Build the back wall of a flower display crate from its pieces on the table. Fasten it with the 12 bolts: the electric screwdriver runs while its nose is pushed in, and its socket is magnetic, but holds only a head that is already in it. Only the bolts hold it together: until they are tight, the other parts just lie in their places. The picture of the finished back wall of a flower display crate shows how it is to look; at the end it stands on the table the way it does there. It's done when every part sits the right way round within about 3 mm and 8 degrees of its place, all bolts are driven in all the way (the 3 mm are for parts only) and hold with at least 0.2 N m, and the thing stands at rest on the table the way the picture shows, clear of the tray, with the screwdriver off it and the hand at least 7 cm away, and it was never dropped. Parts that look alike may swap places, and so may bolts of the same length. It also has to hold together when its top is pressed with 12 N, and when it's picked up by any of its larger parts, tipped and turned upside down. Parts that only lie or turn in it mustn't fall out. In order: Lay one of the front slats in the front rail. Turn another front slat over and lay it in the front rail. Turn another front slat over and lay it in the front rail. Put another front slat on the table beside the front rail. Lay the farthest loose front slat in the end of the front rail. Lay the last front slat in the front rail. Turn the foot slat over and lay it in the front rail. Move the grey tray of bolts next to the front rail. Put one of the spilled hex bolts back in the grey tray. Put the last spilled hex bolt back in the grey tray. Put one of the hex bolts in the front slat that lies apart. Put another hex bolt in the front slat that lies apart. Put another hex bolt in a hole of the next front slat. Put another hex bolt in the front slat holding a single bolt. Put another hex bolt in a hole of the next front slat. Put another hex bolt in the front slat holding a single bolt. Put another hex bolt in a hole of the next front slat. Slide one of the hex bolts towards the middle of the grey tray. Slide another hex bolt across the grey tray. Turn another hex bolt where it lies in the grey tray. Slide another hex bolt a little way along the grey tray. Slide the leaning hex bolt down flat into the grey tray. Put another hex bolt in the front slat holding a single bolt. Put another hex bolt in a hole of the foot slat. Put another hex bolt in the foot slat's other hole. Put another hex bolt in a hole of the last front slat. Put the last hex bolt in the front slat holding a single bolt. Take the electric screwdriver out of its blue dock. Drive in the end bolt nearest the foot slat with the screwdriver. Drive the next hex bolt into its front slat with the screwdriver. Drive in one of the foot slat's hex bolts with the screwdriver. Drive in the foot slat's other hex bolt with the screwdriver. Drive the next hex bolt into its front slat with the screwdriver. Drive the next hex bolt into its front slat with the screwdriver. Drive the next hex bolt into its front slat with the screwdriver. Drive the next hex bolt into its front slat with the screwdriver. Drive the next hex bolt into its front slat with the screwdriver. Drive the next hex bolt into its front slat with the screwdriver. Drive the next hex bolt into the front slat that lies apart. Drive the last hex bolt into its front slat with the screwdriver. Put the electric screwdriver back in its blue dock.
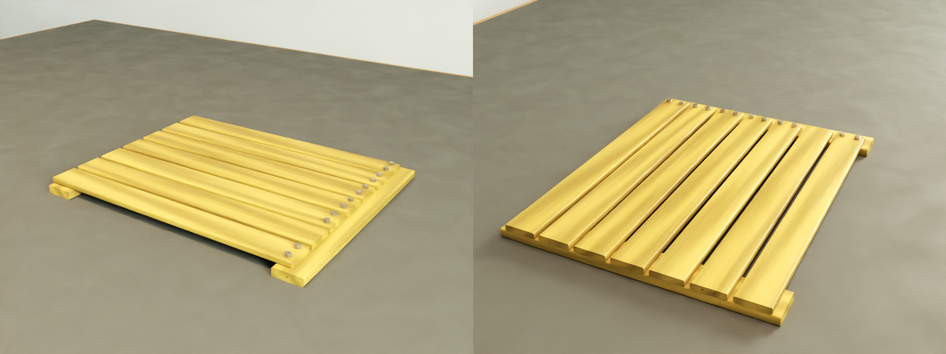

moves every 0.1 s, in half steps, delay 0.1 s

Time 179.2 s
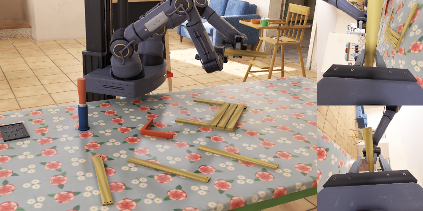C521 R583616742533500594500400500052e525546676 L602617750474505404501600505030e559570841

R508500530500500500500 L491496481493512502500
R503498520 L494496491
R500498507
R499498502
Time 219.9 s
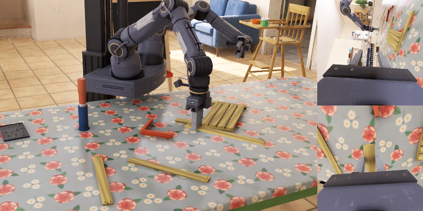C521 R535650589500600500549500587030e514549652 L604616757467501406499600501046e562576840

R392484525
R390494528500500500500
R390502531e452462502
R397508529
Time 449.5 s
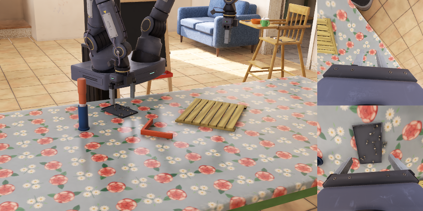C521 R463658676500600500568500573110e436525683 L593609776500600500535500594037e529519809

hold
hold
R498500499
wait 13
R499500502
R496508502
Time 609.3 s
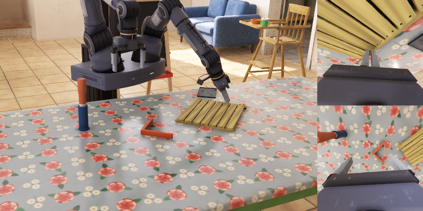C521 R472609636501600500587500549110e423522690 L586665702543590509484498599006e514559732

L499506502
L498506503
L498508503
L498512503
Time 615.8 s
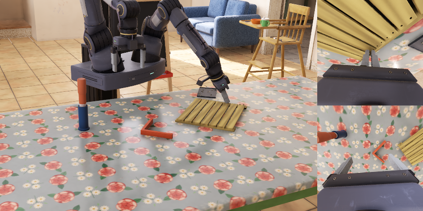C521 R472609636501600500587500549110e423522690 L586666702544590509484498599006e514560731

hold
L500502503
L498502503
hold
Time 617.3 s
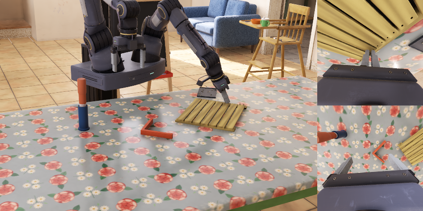C521 R472609636501600500587500549110e423522690 L586666702544589509484498599006e514560731

L500498503
hold
L500498503
hold
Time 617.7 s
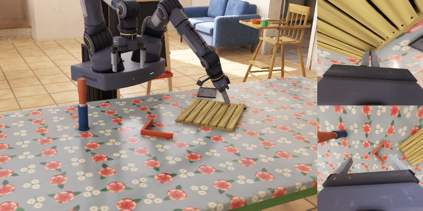C521 R473610636501600500587500549110e423522690 L587666702544590509484498599006e514560731

hold
hold
hold
hold
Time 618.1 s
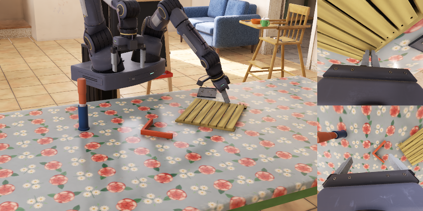C521 R472609636501600500587499549110e423522690 L586666702544590509484498599006e514560731

L499498504
hold
hold
hold
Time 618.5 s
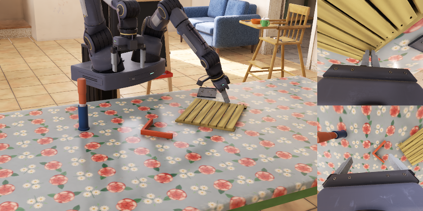C521 R472609636501600500587500549110e423522690 L586666702544590509484498599006e514560731

L500500503
L499502504
hold
hold
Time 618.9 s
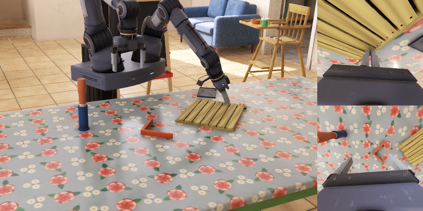C521 R472609636501600500587500549110e423522690 L586666702544590509484498599006e514560731

L498500503
L497500500
hold
L500500497
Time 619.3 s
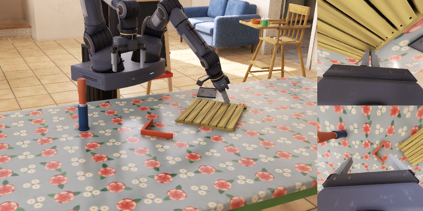C521 R472609636501600500587500549110e423522690 L586666702544589509484498599006e514560731

L501500498
L503502500
L503502502
L502500504
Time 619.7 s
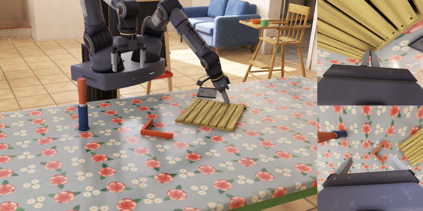C521 R472609636501600500587499549110e423522690 L586666702544590509484498599006e514560731

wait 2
L499502504
L499504504
L499508504
L499510504
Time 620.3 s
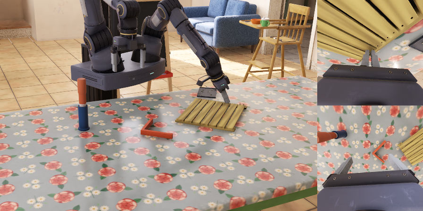C521 R472609636501600500587499549110e423522690 L586666702544589509484498599006e514560731

L500498503
hold
hold
hold
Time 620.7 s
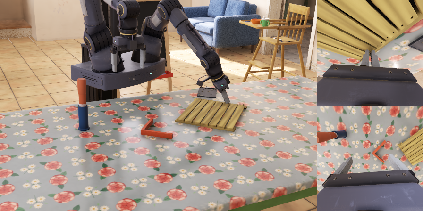C521 R473610636501600500587500549110e423522690 L587666702544590509484498599006e514560731

hold
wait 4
L500496503
hold
L498498503
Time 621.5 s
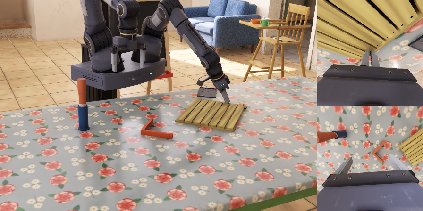C521 R472609636501600500587499549110e423522690 L587666702544590509484498599006e514560731

L498502503
L499502504
L499500504
hold
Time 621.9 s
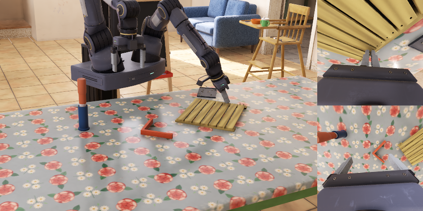C521 R472609636501600500587499549110e423522690 L586666702544590509484498599006e514560731

L496498502
L497500500
L500500497
hold
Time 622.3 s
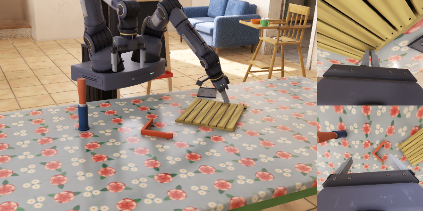C521 R472609636501600500587499549110e423522690 L586666702544590509484498599006e514560731

L503500500
L503498502
L504500505
hold
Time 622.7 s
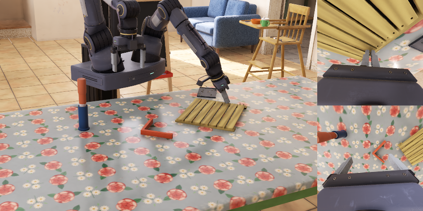C521 R472609636501600500587500549110e423522690 L586666702544590509484498599006e514560731

L499500504
hold
L498504503
L499506504
L499510504
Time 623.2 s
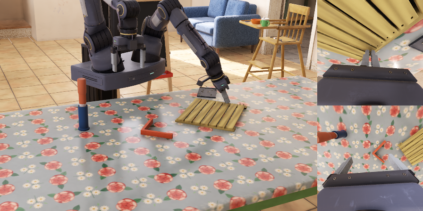C521 R472609636501600500587499549110e423522690 L586666702544589509484498599006e514560731

L499512504500500503500
L500500503500500500500
L499498504
hold
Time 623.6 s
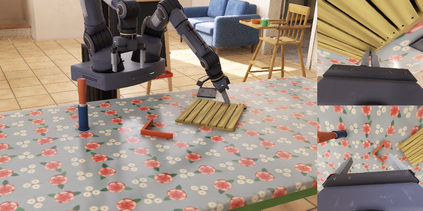C521 R473610636501600500587500549110e423522690 L586666702544589509484498599006e514560731

L499498504499500502500
hold
hold
hold
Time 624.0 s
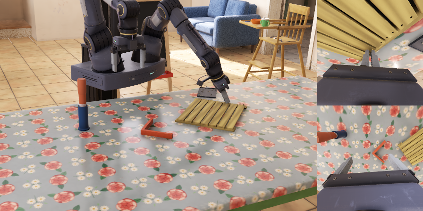C521 R473609636501600500587499549110e423522690 L586666702544590508484499599006e514560731

hold
L499500502502500501500
L499502502
L500504503
L500506503
L500508503
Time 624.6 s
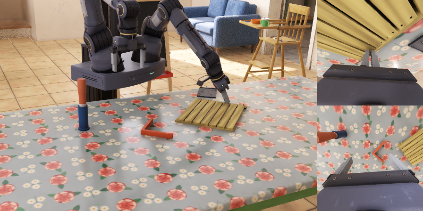C521 R472609636501600500587499549110e423522690 L586666702544590509484498599006e514560731

L500500503500500500500
hold
hold
hold
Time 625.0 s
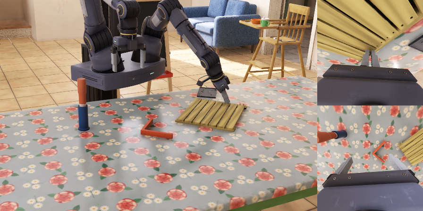C521 R473610636501600500587500549110e423522690 L586666702544589509484498599006e514560731

hold
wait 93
L499498502499500502500
L499496502
L498494503
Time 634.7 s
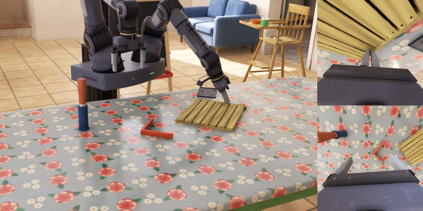C521 R472609636501600500587499549110e423522690 L586666702543590509484498599006e514560731

L499494504
L500494503
hold
hold
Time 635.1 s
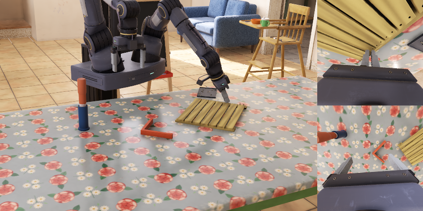C521 R472609636501600500587499549110e423522690 L586665702543590509484498599006e514559732

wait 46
L500496503
L500490503
L499484504499500502500
L495476511497500510500
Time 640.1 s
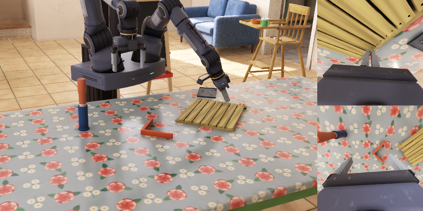C521 R473609636501600500587500549110e423522690 L586664702543590509484498599006e514559732

L487472521497500520500
L481472536495500534500
L473476550493500547500
L468480568491500560500
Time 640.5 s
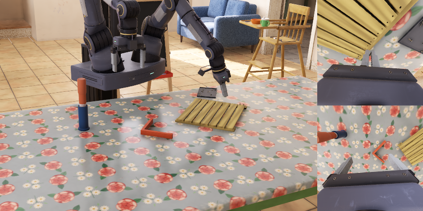C521 R472609636501600500587499549110e423522690 L583659707526596506484498599006e521551739

L462488576488502568500
L460496582487502572500
L460502582488502573500
L461508580490500575500
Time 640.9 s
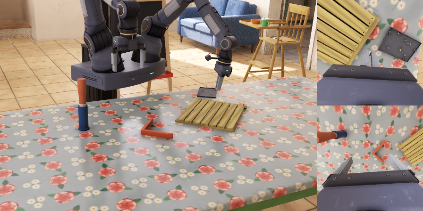C521 R473609636501600500587499549110e423522690 L575657723479598498486499599006e543544759

L460514578488500573500
L464520573489500569500
L469524569491502563500
L475526558493502550500
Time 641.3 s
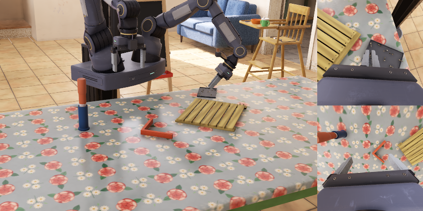C521 R473609636501600500587499549110e423522690 L568660738435575492487499599006e561556773

L481526543496500536500
L488524523497500520500
L495522511497500510500
L499514502
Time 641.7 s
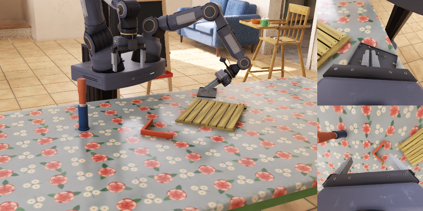C521 R473609636501600500587500549110e423522690 L565666746419558490488500599006e570570777

L500508500
L500502500501500498500
hold
hold
hold
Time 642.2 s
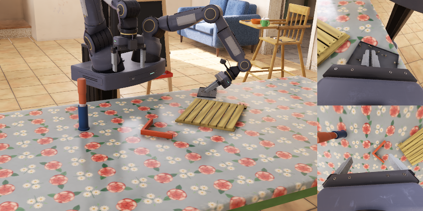C521 R473609636501600500587500549110e423522690 L565667746419557490488499599006e571572777

hold
L497500500
L497504500
L498506499
L498506499
L498508499
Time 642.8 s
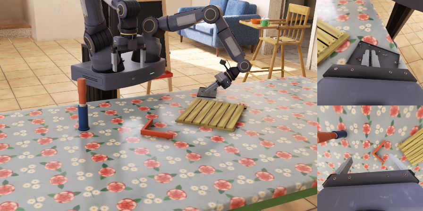C521 R473609636501600500587500549110e423522690 L565668745419557490488499599006e571573777

L499506502
L499498502
hold
hold
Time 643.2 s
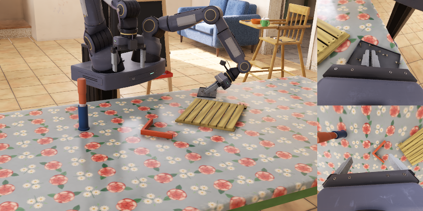C521 R473609636501600500587500549110e423522690 L564669745419557490488500599006e571574777

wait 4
L499500502500500500514
L499500502500500500508
hold
hold
L500498500
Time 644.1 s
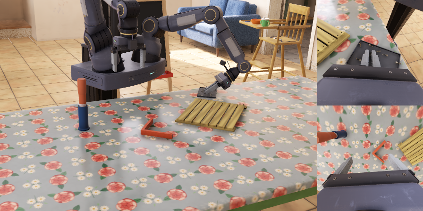C521 R473609636501600500587500549110e423522690 L564669745419557490488499599015e571573777

L500494500500500500496
L499486502
L499482502
L499484502
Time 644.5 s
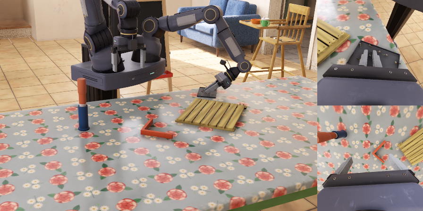C521 R473609636501600500587500549110e423522690 L565668745419557490488499599014e571573777

L499488502
hold
hold
hold
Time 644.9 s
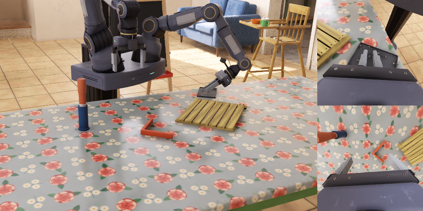C521 R473609636501600500587500549110e423522690 L565665745419557490488499599016e570571777

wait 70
L499500502500500500497
L499500502500504500500
L500500500500512500507
L500500500500524500500
L499502502500536500515
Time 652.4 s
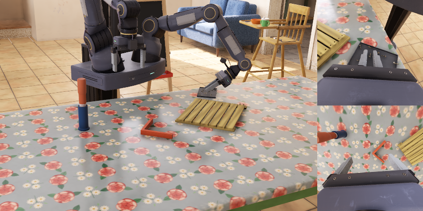C521 R473609636501600500587500549110e423522690 L565666745418557493491499600013e570572776

L499506504500536500500
L499508504500530500489
L499510504500520500500
L499508502
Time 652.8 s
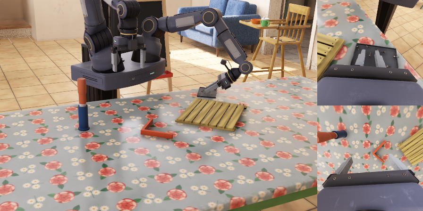C521 R473609636501600500587500549110e423522690 L565667746419557513515499599028e569576770

L499506502
L499506502500500500487
hold
hold
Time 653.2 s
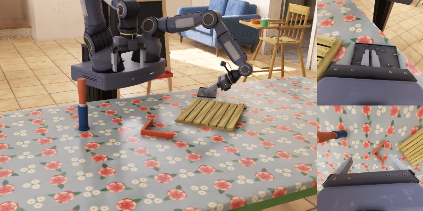C521 R473609636501600500587500549110e423522690 L565668746419557516519499598006e569578768

L499498502
L499492502
L497486500
L497482500
